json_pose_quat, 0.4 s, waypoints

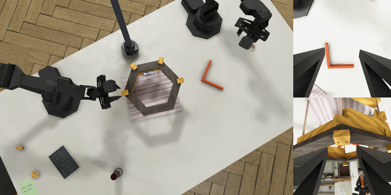R 240 -176 237, 22 68 -69, -95 31 0, 36. L 309 469 268, -1 -1 -100, 87 50 -1, 44. Camera 515 -192 1414, -16 10 -98, 50 87 0
{"right": {"position": [0.240, -0.176, 0.237], "rotation": [0.316, -0.539, 0.746, 0.230], "gripper": 0.036}, "left": {"position": [0.309, 0.469, 0.268], "rotation": [0.002, -0.500, -0.866, 0.005], "gripper": 0.044}}

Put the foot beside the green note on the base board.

{"right": {"position": [0.248, -0.186, 0.247], "rotation": [0.316, -0.541, 0.749, 0.218]}, "left": {"rotation": [0.002, -0.501, -0.865, 0.005]}}
